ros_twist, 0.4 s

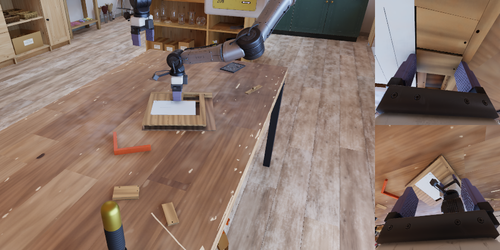R 393 -320 287, 0 0 -100, -99 13 0, 85. L 379 -165 45, 0 0 -100, -93 -37 0, 76. Base. Camera 1558 381 650, -79 -33 -51, -39 92 0

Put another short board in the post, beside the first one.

right_twist: {linear: {x: 0.000, y: 0.000, z: 0.000}, angular: {x: 0.00, y: 0.00, z: 0.00}}
right_gripper: {position: 0.085}
left_twist: {linear: {x: 0.001, y: -0.002, z: -0.002}, angular: {x: 0.00, y: 0.00, z: 0.00}}
left_gripper: {position: 0.091}
cmd_vel: {linear: {x: 0.000, y: 0.000}, angular: {z: 0.000}}
